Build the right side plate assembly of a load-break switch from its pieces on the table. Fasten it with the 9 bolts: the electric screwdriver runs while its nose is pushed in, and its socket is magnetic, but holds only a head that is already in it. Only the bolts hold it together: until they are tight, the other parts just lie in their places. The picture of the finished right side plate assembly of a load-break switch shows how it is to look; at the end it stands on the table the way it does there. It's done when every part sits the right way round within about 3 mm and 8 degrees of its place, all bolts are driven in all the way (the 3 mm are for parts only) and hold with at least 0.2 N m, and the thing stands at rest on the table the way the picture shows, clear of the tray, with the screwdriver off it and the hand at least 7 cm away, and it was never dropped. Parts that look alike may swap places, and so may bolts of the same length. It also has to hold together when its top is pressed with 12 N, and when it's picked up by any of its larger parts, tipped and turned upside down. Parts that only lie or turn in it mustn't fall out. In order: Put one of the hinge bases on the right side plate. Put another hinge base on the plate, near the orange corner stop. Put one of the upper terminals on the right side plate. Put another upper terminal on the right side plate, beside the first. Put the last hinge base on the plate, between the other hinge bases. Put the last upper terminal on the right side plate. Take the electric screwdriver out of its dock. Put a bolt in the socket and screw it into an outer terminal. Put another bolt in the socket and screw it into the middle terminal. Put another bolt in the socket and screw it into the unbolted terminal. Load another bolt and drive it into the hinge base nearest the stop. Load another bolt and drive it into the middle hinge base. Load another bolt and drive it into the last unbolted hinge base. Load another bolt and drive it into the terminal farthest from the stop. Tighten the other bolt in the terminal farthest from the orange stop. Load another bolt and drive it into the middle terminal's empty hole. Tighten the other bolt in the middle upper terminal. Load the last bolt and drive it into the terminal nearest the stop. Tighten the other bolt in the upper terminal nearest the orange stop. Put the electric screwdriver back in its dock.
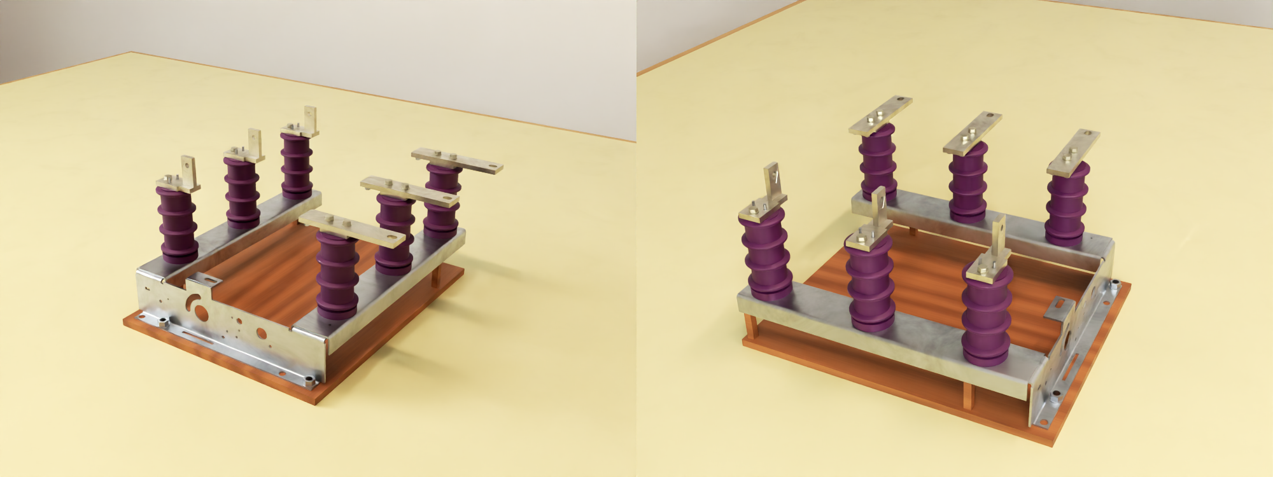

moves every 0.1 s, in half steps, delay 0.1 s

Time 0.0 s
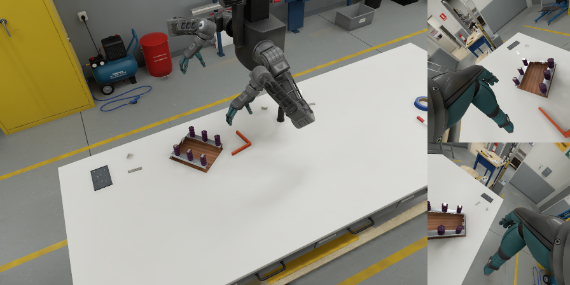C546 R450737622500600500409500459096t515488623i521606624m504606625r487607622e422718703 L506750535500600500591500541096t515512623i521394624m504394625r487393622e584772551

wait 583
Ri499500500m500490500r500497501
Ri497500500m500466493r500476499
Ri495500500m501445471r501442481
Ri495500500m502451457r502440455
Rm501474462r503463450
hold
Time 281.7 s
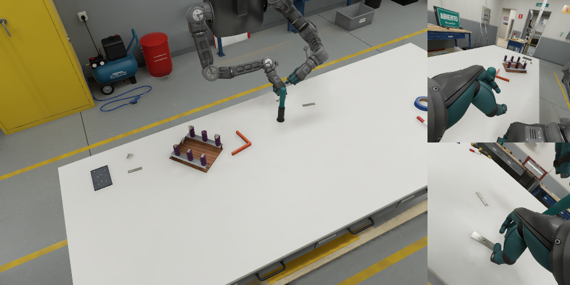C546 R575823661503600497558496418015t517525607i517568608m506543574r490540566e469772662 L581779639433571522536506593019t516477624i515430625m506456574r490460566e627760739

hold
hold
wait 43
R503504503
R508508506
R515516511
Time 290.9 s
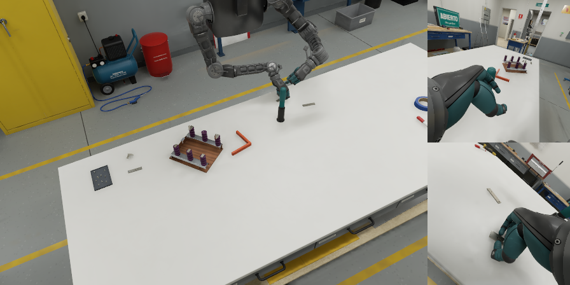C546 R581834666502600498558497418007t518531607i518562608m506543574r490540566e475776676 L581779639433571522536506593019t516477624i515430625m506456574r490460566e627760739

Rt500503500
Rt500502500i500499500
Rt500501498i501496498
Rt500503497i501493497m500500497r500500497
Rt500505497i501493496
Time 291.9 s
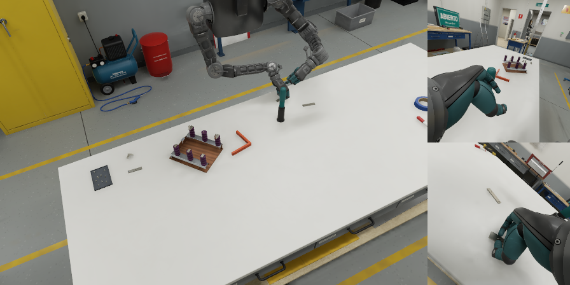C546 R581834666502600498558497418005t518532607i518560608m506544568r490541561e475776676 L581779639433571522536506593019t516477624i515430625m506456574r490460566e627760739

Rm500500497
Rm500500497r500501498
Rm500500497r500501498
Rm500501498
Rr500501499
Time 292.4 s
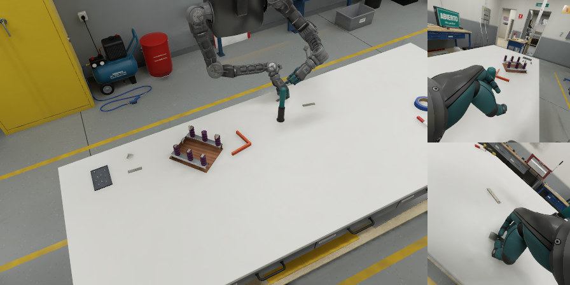C546 R581834666502600498558497418005t518532607i518560608m506544563r490542557e475776676 L581779639433571522536506593019t516477624i515430625m506456574r490460566e627760739

Rm500501499r500501499
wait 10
R500498500e503496487
R500496500
R500492498e502492481
R500492500
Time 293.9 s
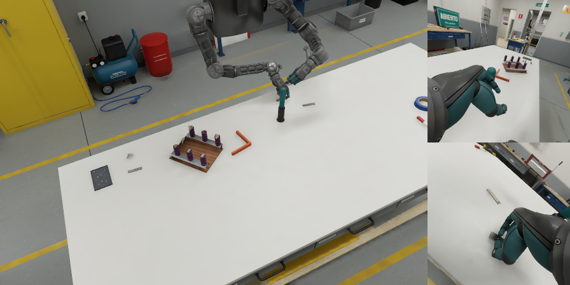C546 R581833666502600498558497418005t518532607i518560608m506545563r490543556e476775674 L581779639433571522536506593019t516477624i515430625m506456574r490460566e627760739

R500488500e503492479
R500484502
R500478498e503492479
R500476500e503490477
R500474500
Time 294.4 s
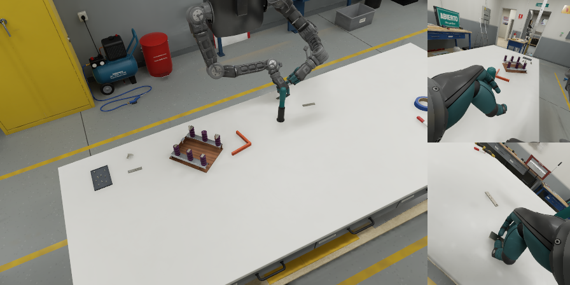C546 R581829666502600498558497418005t518532607i518560608m506545563r490543556e476773669 L581779639433571522536506593019t516477624i515430625m506456574r490460566e627760739

R500476500
R500486500
hold
hold
hold
hold
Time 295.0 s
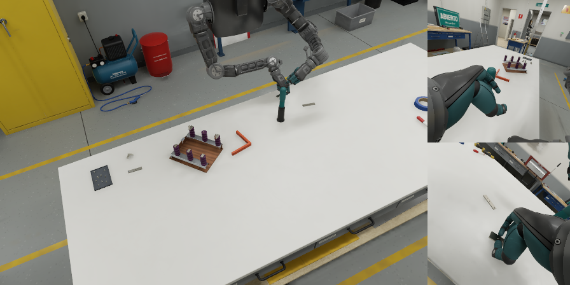C546 R581825666502600498558497418005t518532607i518560608m506545563r490543556e476772667 L581779639433571522536506593019t516477624i515430625m506456574r490460566e627760739

hold
hold
hold
hold
hold
hold
hold
hold
hold
hold
hold
hold
hold
hold
hold
hold
hold
hold
hold
hold
hold
hold
hold
hold
hold
Ri501493497
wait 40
R499498496
R491492490499498504500
R481486480500498510500
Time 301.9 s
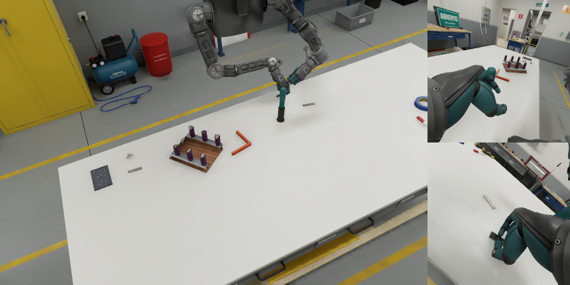C546 R581825666502600498558497418005t518532607i518559609m506545563r490543556e476772667 L581779639433571522536506593019t516477624i515430625m506456574r490460566e627760739

R467476467502498516500
R454468456501496522500e485488463
R445460444502496526500
R439458437505496528500
R436458433507496529500
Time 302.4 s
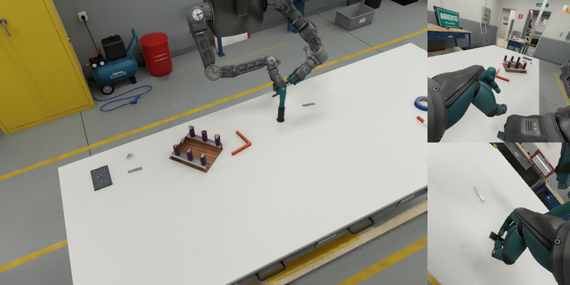C546 R570817656485599499560508420005t518532607i518559609m506545563r490543556e472770659 L581779639433571522536506593019t516477624i515430625m506456574r490460566e627760739

R434460432509494527500e474476453
R434460432510494524500
R431460430510496524500
R432462432512496522500
R432464432513496518500
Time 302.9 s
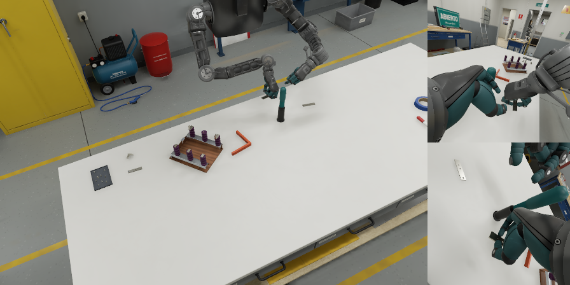C546 R551806638462593505559528424005t518532607i518559609m506545563r490543556e464764647 L581779639433571522536506593019t516477624i515430625m506456574r490460566e627760739

R431464430512496516500
R431464428514496513500e458470463
R431464428515496511500
R431466428515496509500
R431470430514496505500
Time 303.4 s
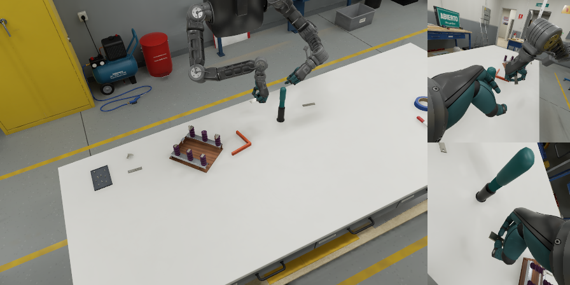C546 R532796619450585515557545431005t518532607i518559609m506545563r490543556e452757638 L581779639433571522536506593019t516477624i515430625m506456574r490460566e627760739

R429472429513496503500
R427476427515498501500
R424482426514498499500
R425488428511496495500
R425492428511496493500
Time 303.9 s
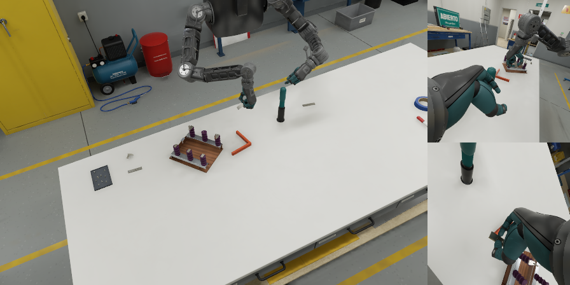C546 R512789600448582524559555440005t518532607i518559609m506545563r490543556e439750634 L581779639433571522536506593019t516477624i515430625m506456574r490460566e627760739

R425496428508496490500
R422498426507494488500
R423502428505494486500
R423500428502496485500
R421500429500496484500
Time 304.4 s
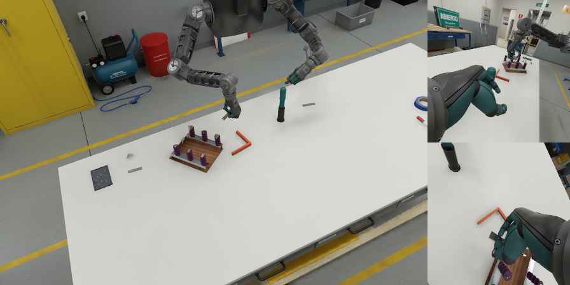C546 R491788580455585528567553447005t518532607i518559609m506545563r490543556e427745634 L581779639433571522536506593019t516477624i515430625m506456574r490460566e627760739

R421502429499494480500
R421504431497494478500
R421504431493496479500
R421504431489496480500
R419504431486494479500
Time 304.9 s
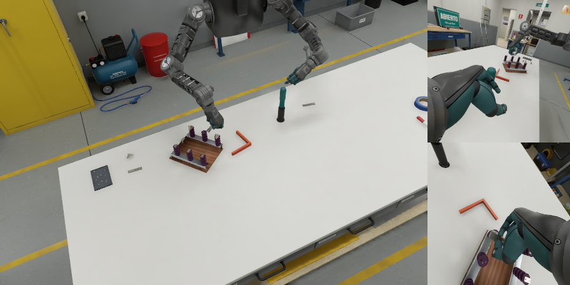C546 R470789561471592525578538450005t518532607i518559609m506545563r490543556e419740635 L581779639433571522536506593019t516477624i515430625m506456574r490460566e627760739

R419504431484494477500
R419506431482496478500
R419508431480496478500
R424512434479496481500
R434518442480498484500
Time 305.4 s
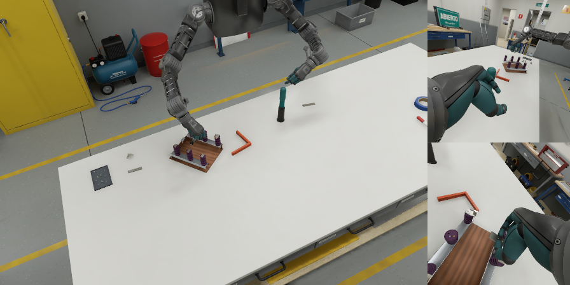C546 R449791541490599510585513450005t518532607i518559609m506545563r490543556e418738634 L581779639433571522536506593019t516477624i515430625m506456574r490460566e627760739

R449524453483498488500
R466530469485498491500
R481530482490500494500t501505497
R492526494496500499500
R498516499i501493496
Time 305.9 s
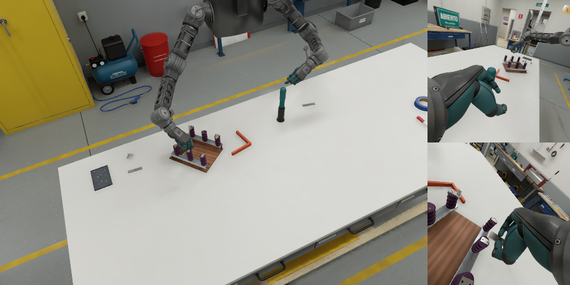C546 R437798530502600496587496450005t518532607i518559608m506545563r490543556e426733628 L581779639433571522536506593019t516477624i515430625m506456574r490460566e627760739

R500508500
hold
hold
hold
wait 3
Rt499506497
